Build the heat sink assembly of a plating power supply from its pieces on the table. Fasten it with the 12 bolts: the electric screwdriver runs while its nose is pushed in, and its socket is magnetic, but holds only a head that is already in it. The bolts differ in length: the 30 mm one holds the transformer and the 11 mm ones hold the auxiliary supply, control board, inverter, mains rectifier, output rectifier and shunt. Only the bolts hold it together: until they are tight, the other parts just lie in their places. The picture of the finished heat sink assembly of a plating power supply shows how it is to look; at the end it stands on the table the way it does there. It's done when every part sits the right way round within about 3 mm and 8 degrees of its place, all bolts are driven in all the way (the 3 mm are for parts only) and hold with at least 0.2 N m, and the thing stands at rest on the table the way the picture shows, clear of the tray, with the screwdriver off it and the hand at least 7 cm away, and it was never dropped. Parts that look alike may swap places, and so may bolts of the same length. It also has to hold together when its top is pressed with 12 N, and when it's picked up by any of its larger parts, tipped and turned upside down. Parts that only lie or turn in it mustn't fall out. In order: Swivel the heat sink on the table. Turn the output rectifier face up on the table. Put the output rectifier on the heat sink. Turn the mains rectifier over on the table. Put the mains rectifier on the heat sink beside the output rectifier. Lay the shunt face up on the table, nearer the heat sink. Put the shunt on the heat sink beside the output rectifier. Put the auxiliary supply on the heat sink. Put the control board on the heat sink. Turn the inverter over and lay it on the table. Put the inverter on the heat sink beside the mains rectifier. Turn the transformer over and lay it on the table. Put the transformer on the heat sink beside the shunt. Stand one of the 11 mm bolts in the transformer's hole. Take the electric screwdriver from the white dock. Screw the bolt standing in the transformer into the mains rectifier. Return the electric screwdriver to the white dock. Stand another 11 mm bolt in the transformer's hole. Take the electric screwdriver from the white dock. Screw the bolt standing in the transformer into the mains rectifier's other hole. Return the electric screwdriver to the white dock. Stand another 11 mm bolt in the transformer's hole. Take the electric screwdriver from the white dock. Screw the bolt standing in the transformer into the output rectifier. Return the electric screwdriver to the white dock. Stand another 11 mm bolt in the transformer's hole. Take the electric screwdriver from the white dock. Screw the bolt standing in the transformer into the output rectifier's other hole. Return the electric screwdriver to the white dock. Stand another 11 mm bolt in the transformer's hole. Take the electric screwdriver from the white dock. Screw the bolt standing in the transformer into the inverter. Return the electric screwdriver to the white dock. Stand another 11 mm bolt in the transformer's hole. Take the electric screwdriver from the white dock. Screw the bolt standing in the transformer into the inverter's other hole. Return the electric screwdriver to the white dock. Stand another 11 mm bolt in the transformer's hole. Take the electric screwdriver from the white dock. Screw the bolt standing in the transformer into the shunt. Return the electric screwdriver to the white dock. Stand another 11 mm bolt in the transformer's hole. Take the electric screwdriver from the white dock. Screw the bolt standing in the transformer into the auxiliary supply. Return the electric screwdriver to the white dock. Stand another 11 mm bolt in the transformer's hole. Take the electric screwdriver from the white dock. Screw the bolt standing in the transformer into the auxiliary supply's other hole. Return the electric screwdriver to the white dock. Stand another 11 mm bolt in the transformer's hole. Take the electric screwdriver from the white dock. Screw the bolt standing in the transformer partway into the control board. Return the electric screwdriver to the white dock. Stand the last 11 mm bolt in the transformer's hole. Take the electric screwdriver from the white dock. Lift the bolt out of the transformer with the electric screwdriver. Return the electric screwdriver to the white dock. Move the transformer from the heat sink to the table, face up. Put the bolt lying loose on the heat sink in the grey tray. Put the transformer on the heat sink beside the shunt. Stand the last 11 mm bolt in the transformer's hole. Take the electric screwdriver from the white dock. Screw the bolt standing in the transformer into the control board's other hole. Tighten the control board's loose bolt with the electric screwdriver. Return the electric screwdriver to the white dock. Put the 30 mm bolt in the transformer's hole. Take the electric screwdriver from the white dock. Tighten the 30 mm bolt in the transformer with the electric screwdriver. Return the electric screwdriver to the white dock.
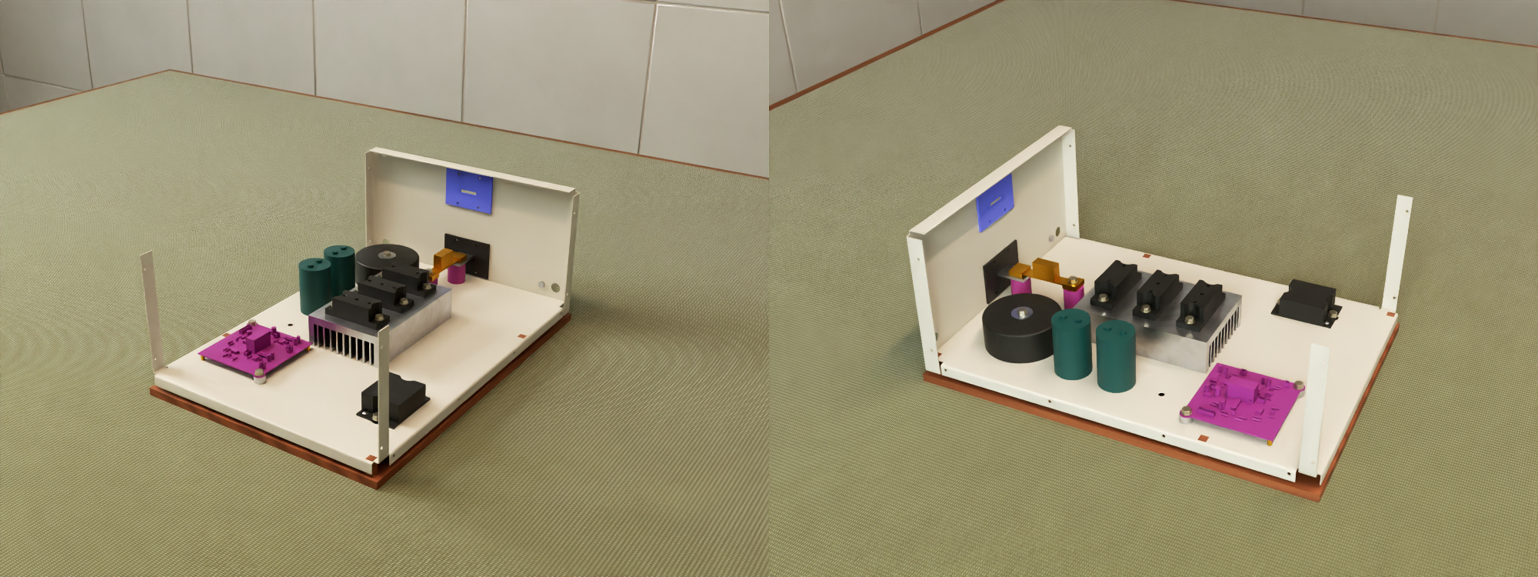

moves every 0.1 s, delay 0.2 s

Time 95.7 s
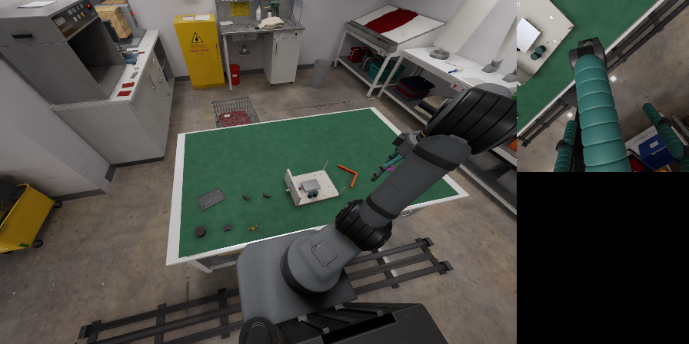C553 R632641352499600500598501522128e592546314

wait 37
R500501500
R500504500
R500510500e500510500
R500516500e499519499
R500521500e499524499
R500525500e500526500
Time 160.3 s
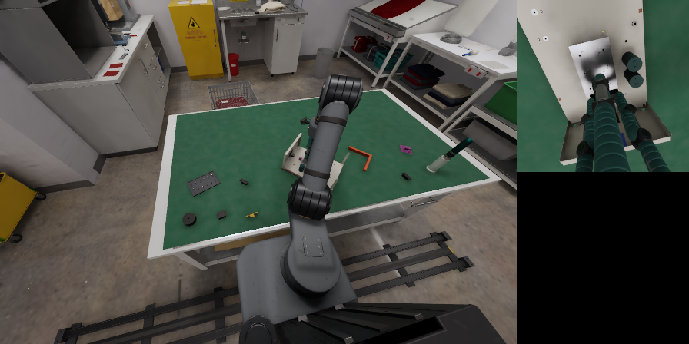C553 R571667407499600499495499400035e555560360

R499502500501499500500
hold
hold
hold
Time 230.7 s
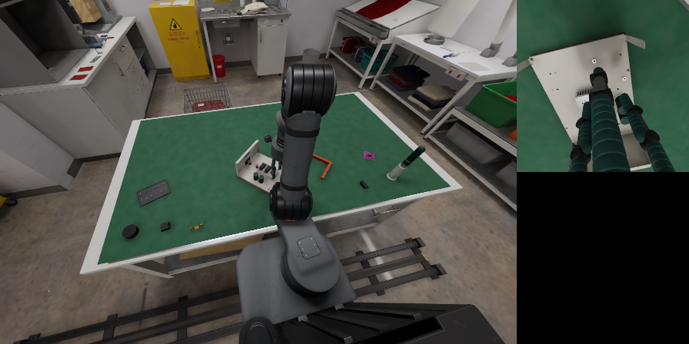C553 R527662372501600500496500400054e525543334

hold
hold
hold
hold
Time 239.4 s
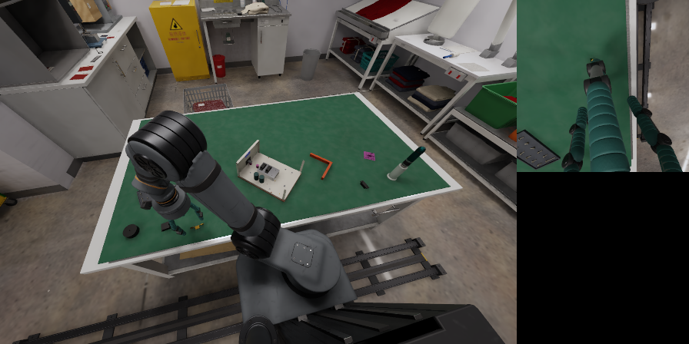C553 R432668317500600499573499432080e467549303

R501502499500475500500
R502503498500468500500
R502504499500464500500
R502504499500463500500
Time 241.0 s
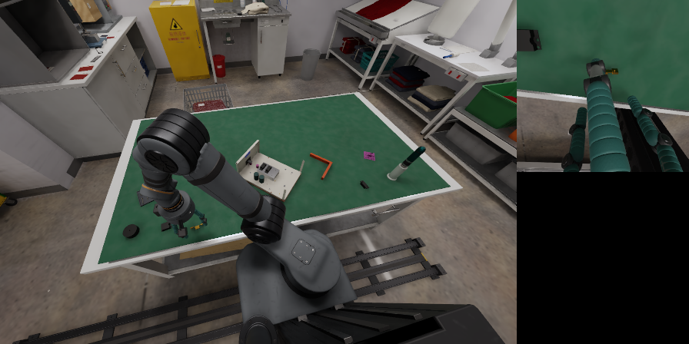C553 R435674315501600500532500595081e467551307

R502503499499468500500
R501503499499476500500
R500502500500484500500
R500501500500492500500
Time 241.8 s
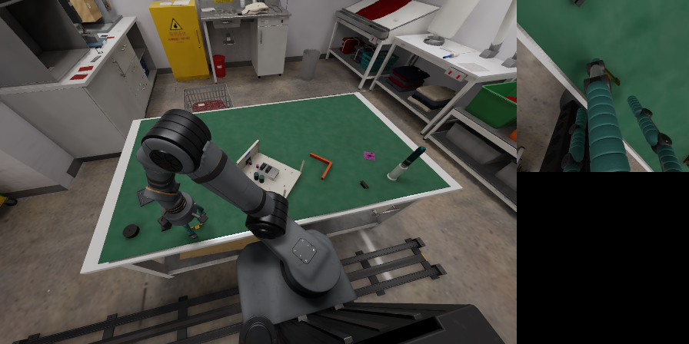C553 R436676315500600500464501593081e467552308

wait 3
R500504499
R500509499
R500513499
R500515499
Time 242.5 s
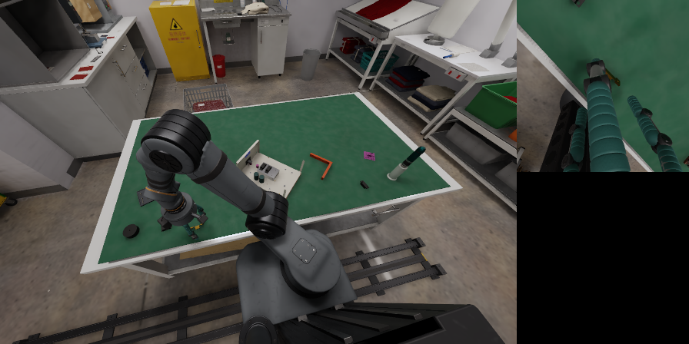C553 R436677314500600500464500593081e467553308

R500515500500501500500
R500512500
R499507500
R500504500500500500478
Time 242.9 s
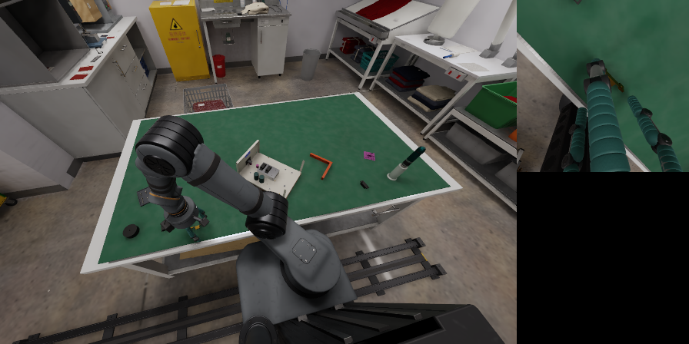C553 R436683314501600500465501593081e462556309

R500502500
R500501500
hold
hold
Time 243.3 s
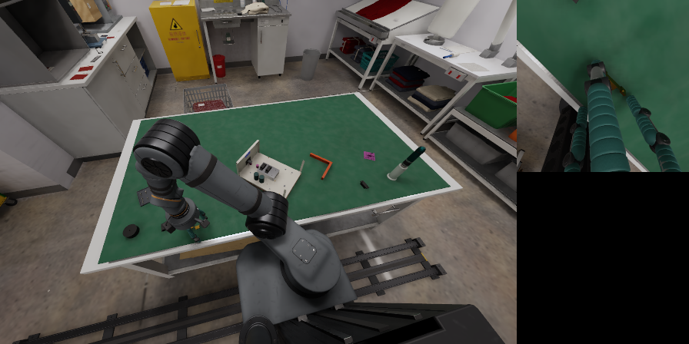C553 R436685314501600500465501594072e460558309

hold
hold
hold
R500501500
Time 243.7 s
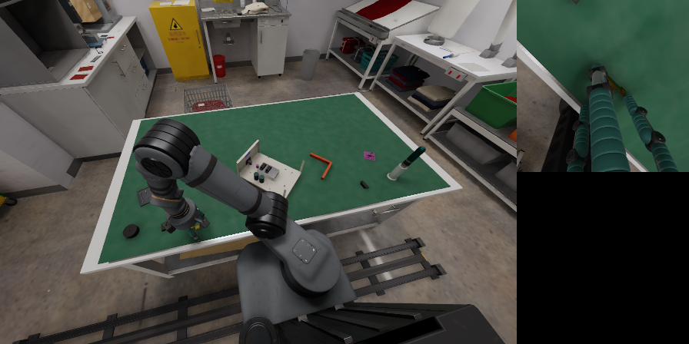C553 R436685314501600500465500594066e460558309

R500501500500500500500
hold
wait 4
R500498500
R500494500
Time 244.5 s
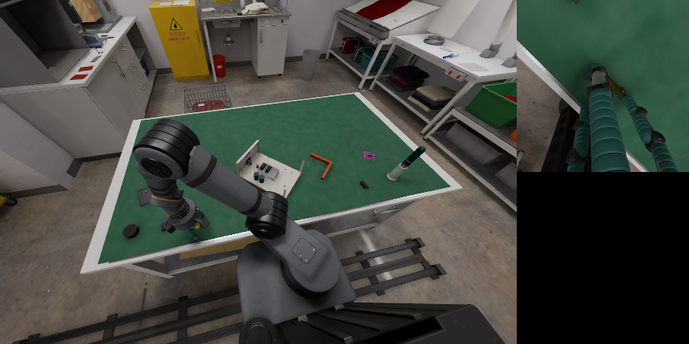C553 R436685314501600500465500594066e460558309

R500489501500502500500
R501485503500505500500
R503486507500513500500
R506489511500522500500
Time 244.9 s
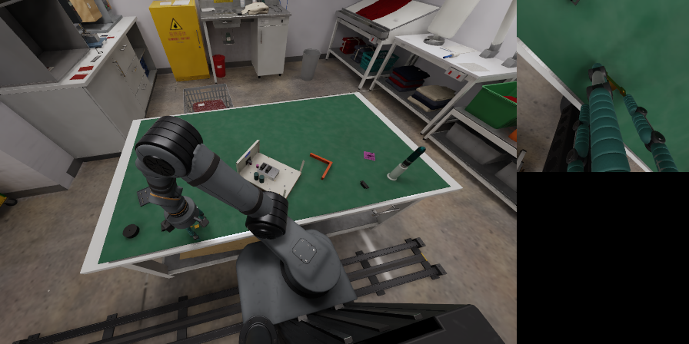C553 R436682314501600500467500594066e462556309

R508494515500531500500
R509498518500537500500
R509500519500539500500
R509500519501539501500
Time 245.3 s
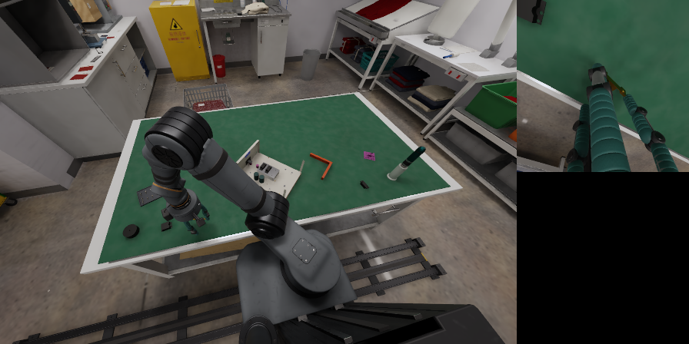C553 R439678320500600500505500600066e467553311

R509500518502538505500
R509500518504537508500
R507500513503527507500
R504500506502514505500
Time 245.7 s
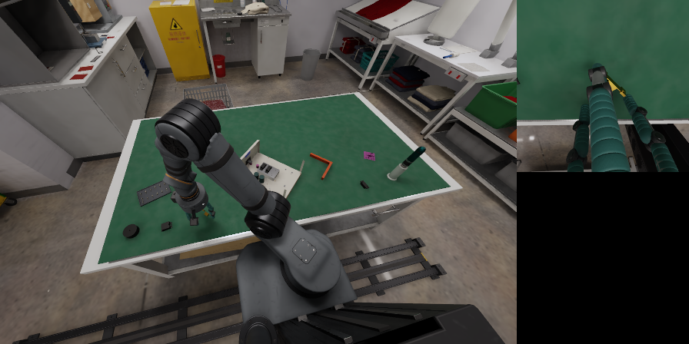C553 R443678328496600502560501580066e470552316

R502500503501507503500
R501500503501506503500
R501500504501506503500
R502500503501506503500
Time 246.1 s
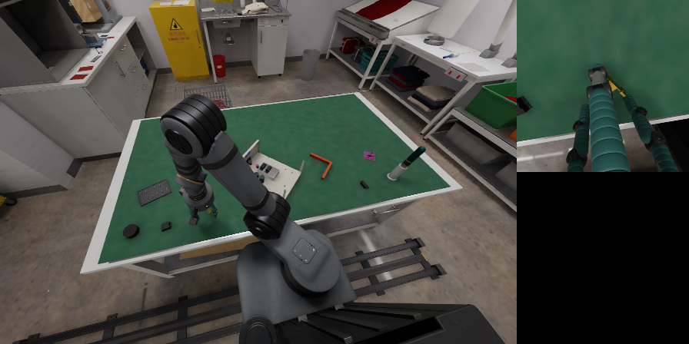C553 R445678331489599506576504565066e473550316

R502499503501507503500
R502499503501507503500
R501499504501506503500
R500499505502506503500e497500491
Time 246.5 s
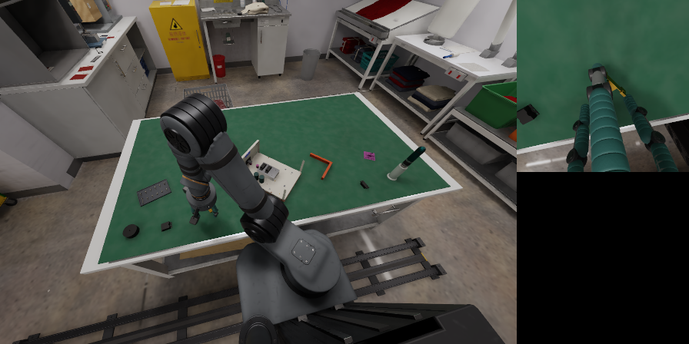C553 R445678332485599509581507558066e473550316

R501499504501507503500e498501486
R504499503501510506500
R505498507501516509500
R507498510501519511500
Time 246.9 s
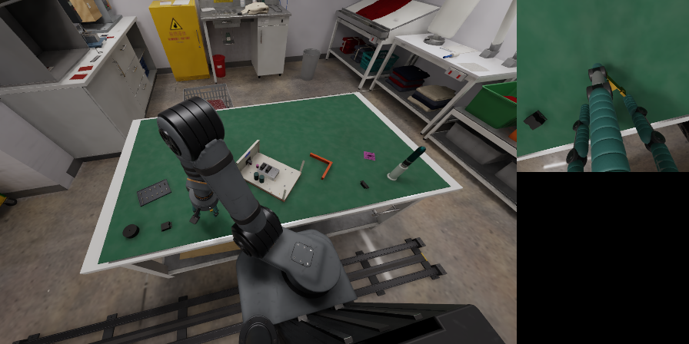C553 R446678334480597512586512549066e473549314

R506499511501519511500
R507499512500521514500
R508498514499524517500
R509498516498526521500
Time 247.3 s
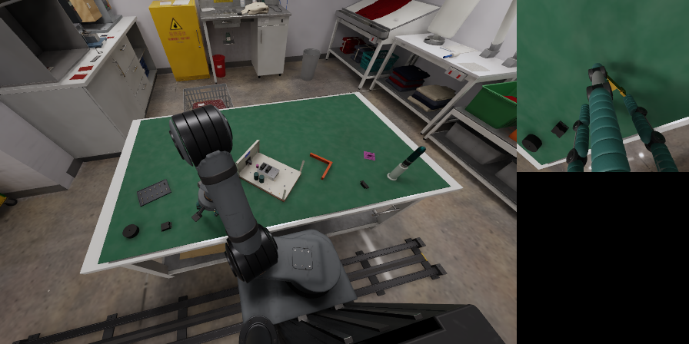C553 R448678338468593520593527524066e477551311

R510498519497527526500e534523512
R510498521497525529500e542532516
R510497523497521532500e546541523
R507498527500516532500e547550533
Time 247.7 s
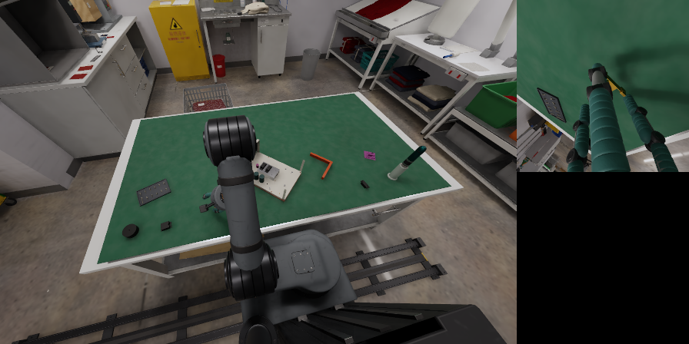C553 R451676345448578533580559487066e489557315

R503499532504509531500
R499500532507505526500
R496505526509502519500e519556528
R494510518508501512500
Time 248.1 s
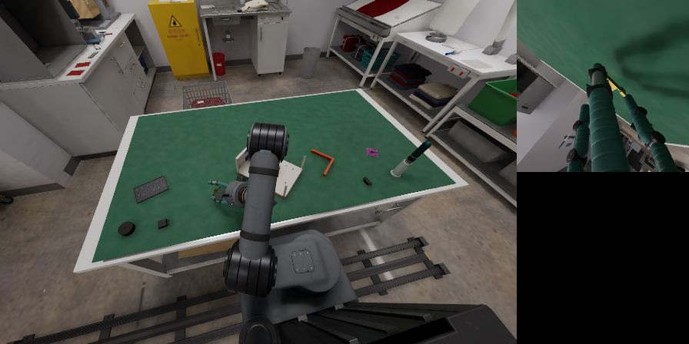C553 R453669357426548547541588475066e508572328

R495512509
R498512505501500501500
R500508502501500500500
hold
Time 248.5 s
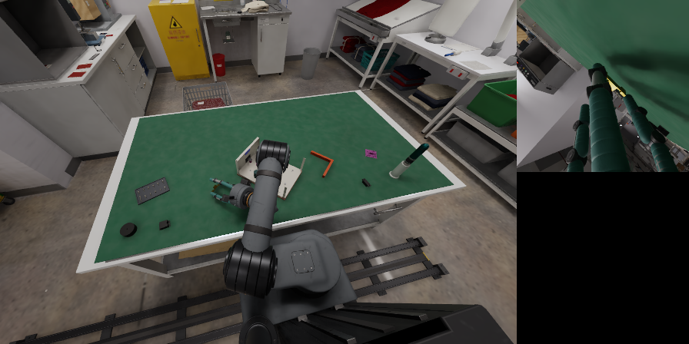C553 R451675364420532551527595483066e513594337

R500502500
R500501500
hold
hold
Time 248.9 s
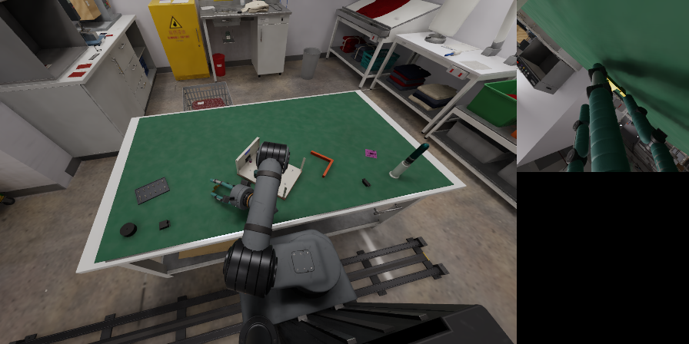C553 R451677364420531551527595483066e513596338

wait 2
R500501500
R500502500
R500503500
R500503500
R500500500
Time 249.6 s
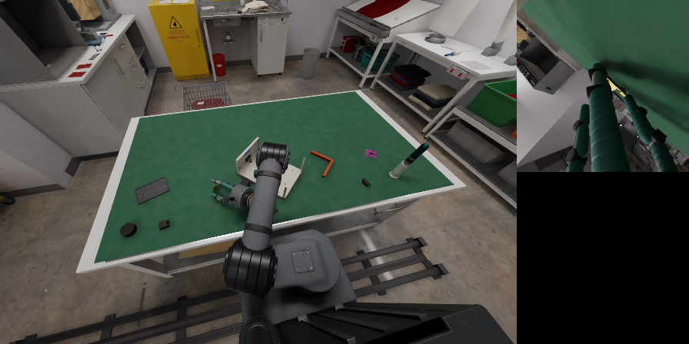C553 R451678364420531551527595483066e513597338

hold
hold
hold
hold
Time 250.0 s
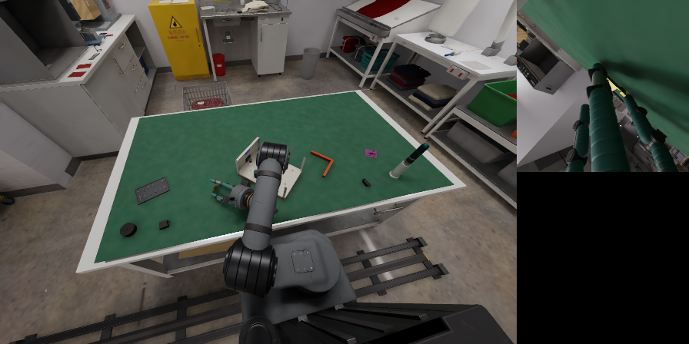C553 R451678364420532551527595483066e513597338

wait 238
R500500500500500500514
R500500500500500500510
hold
hold
hold
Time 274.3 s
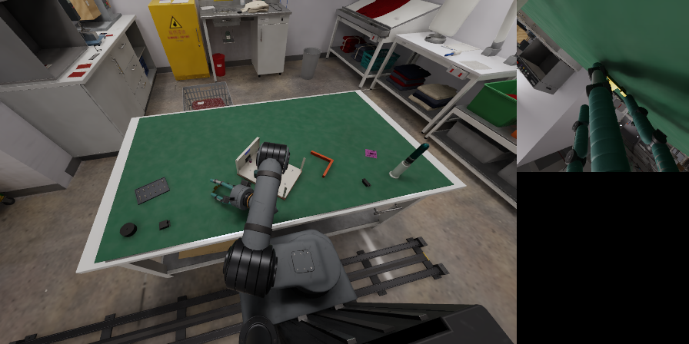C553 R451678364420531551527595483072e513597338

R500500500
hold
R500499500
R500496500
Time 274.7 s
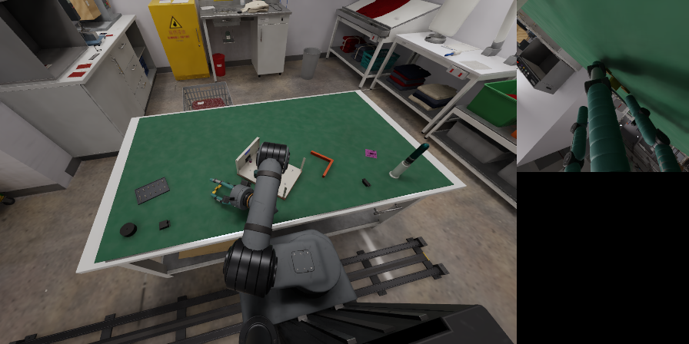C553 R451678364420531551527595483076e513597338

R500493500
R500489500
R500486500499500498500
R499487501498501493505
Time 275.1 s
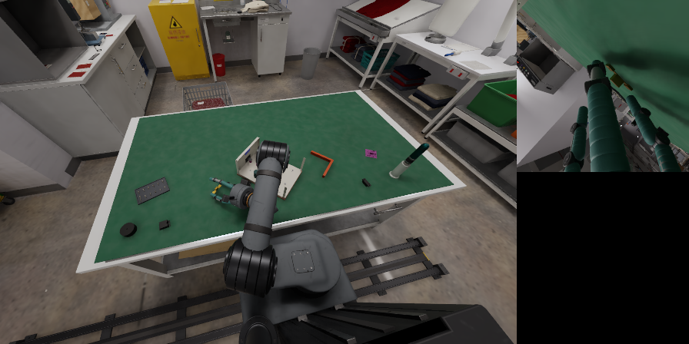C553 R451675364420532551527595483076e513595338

R497489502496502487500
R496493503494504481500e464447464
R496497503493505476500
R497497503492506473500
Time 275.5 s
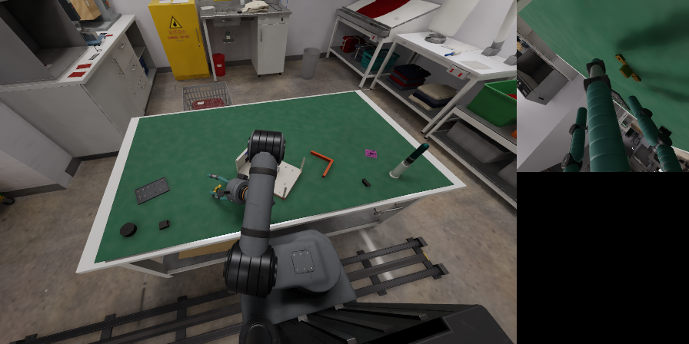C553 R451670364425542551536591479081e507581333

R498498505491506471500
R497498504491505474500
R496498501490504480500
R496499501489502483500
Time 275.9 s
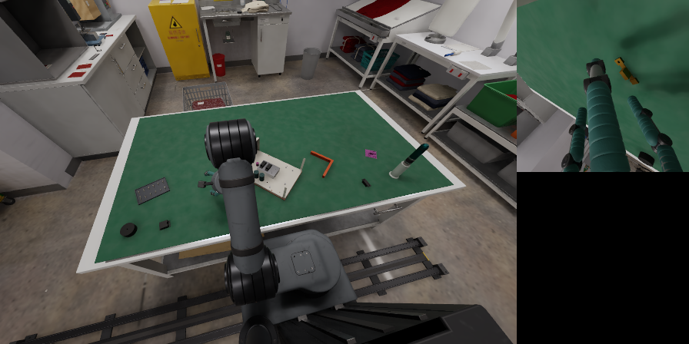C553 R449669366455575548568564464081e489559315

R497499503490501487500
R499500503493501492500
R501500501495501496500
R499500500496500497500
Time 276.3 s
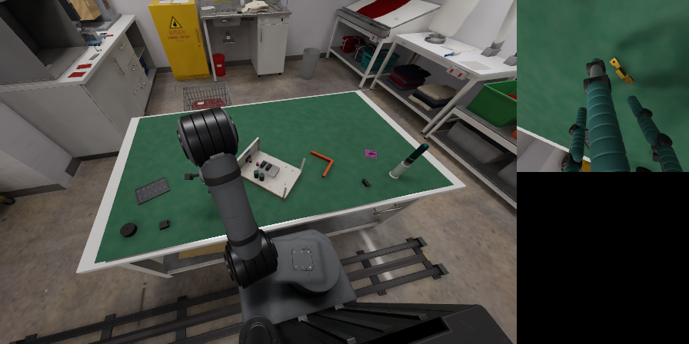C553 R448669366475590537579541454081e480552311

R498501501496500497500
R499501502495500497500
R499500503495500497500
R500501501495499498500
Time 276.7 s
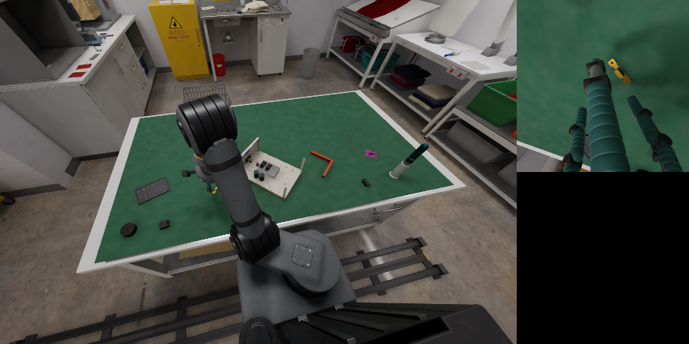C553 R447669367480593532581534452081e479550317

R501502498495499498500
R500501498495500497500
R499501499495500497500
R497501500490499494500
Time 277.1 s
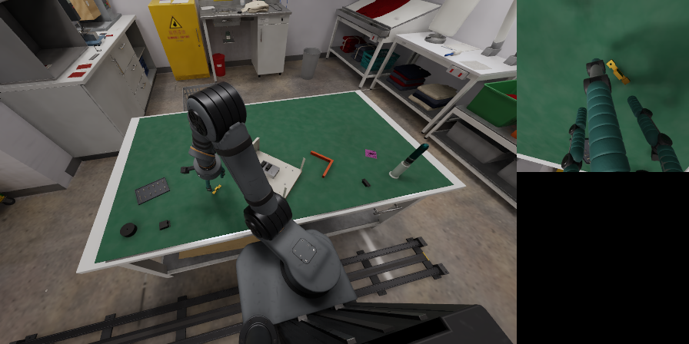C553 R447668367485596525582526449081e482549325

R496501500483499490500
R495501500483500491500
R496501500489500495500
R498500499495500498500
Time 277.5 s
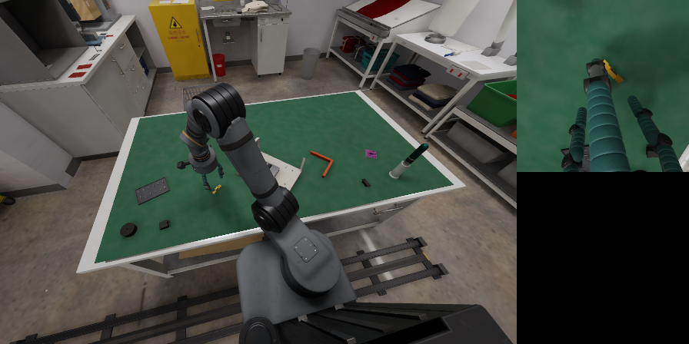C553 R446669367496600507584507446081e481553332

R500499500498500499500
hold
hold
hold
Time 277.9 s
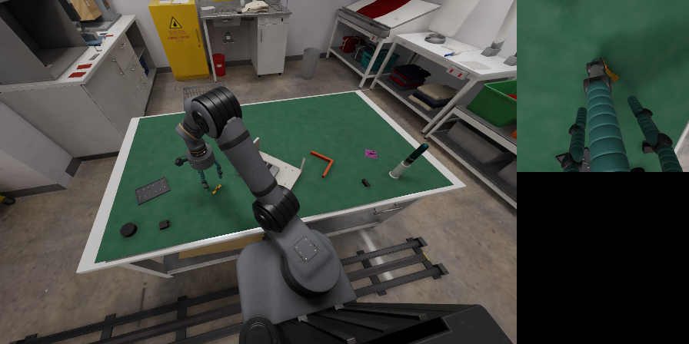C553 R445668367500600499584499446081e479557337

hold
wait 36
R500500500500499500463
R500500500500496500500
R500501500500491500500
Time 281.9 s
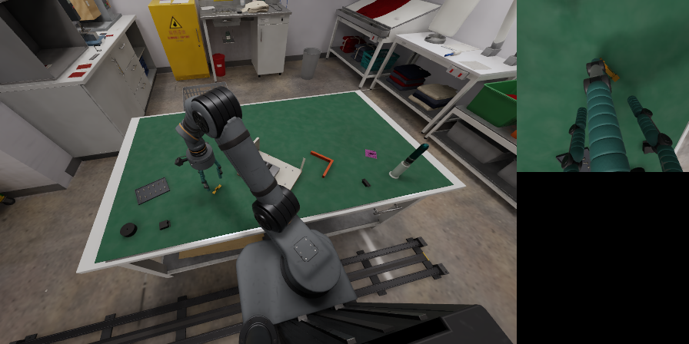C553 R445668367500600499584499446081e479557337

R501501500500483500500
R502501500500475500500
R503501499500469500500
R503501499500465500500
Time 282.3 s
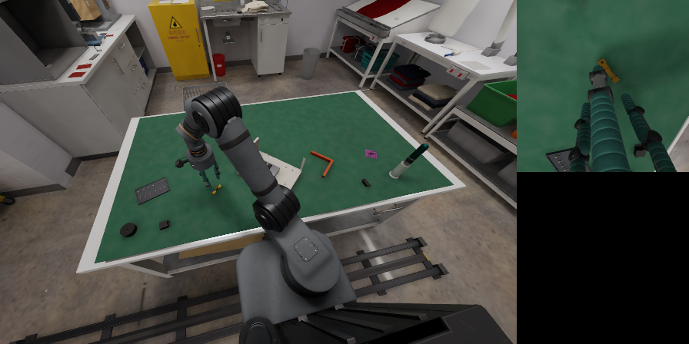C553 R446669367500600499591500459055e479557337

R503501500500463500500
R503502500499462500500
R503502500499462500500
R503502500500463500500
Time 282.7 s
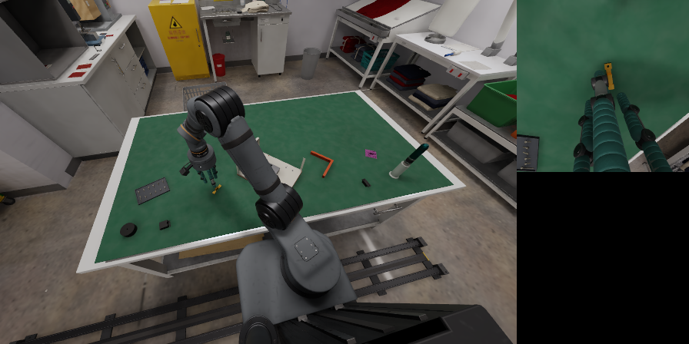C553 R447669367500600500600500503044e481557338

R503501499500463500500
R503501499500463500500
R503502500500462500500
R503502500500462500500
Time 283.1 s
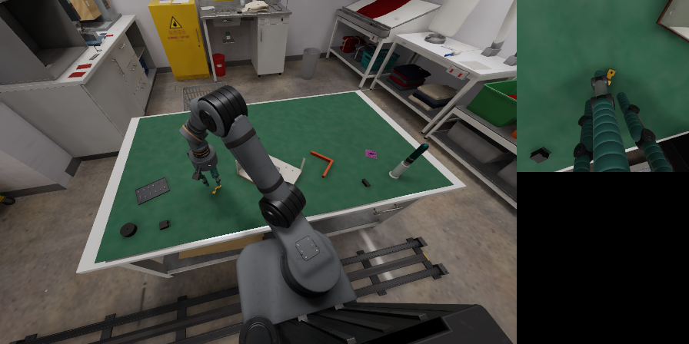C553 R448670367500600500578500563044e482557339

R502501500499463500500
R503501500499463500500
R503502500500463500500
R504502499500463500500
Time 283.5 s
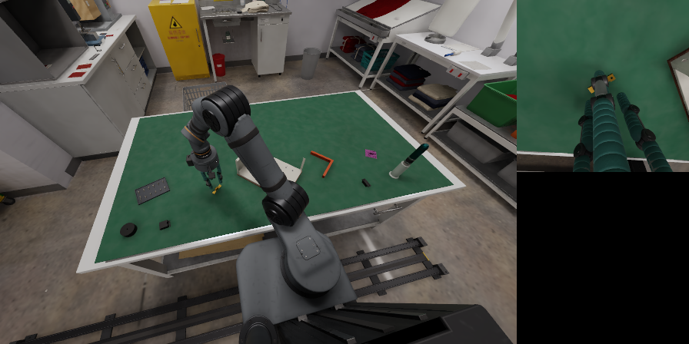C553 R449671367500600500531500595044e484558339

R503501499500466500500
R502501500500470500500
R501501500500478500500
R501501500500486500500
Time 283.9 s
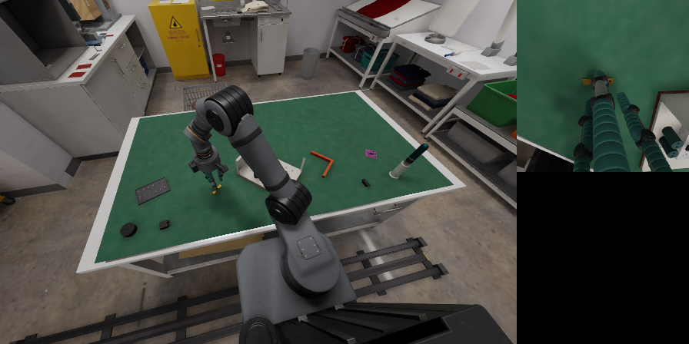C553 R451671366500600499477501597044e485558340

R501500500500493500500
hold
hold
hold
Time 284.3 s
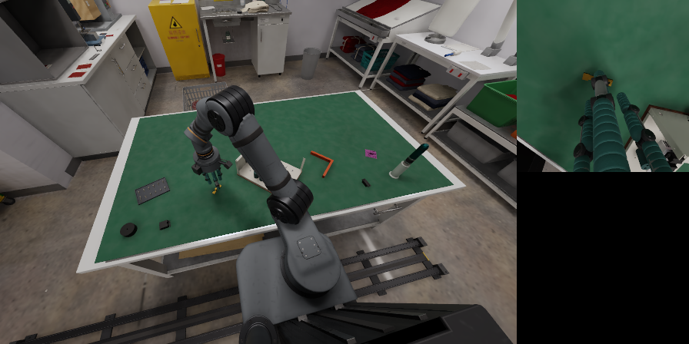C553 R451672366500600499454501589044e486558340

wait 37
R500500500500500500478
R500502500
R500504500
R500507499
R500509499500499500500
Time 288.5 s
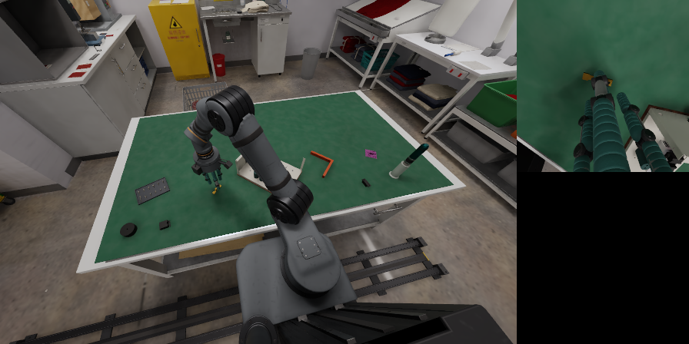C553 R451672366500600499454501589044e486558340

R500512500
R499514500
R499512500
R500510500500499500500
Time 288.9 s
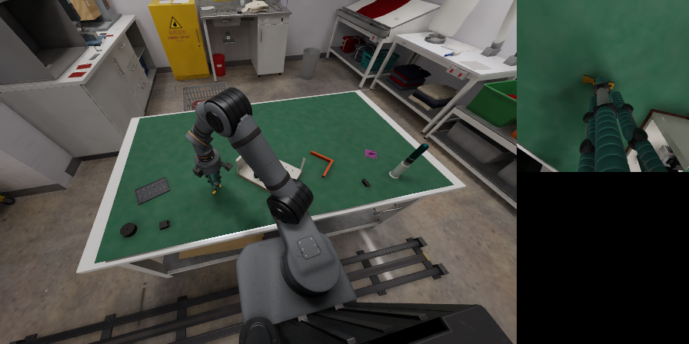C553 R451676366500600499453501588021e484560341

R500506500
R500504500500500500485
R500502500
R500502500
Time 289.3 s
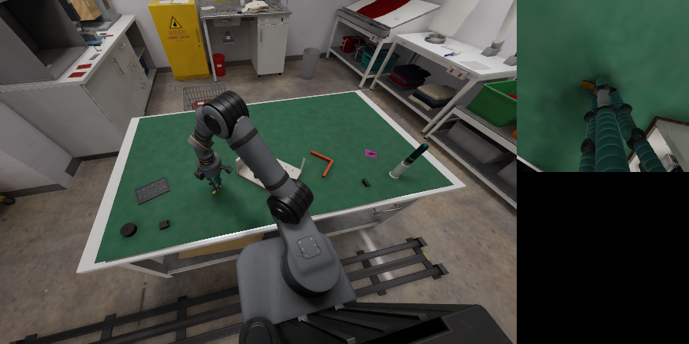C553 R451680366500600499452501588022e482563343

hold
hold
R500501501500500500496
R500501501500500500504
